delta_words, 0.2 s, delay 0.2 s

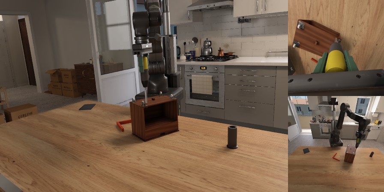R -10 141 1152, 0 100 0, -47 0 -88, 38. Base. Camera 503, -2 23 97, 100 7 0

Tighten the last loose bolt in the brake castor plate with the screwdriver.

R left 2 down 2 away 1 close 37 B500500500
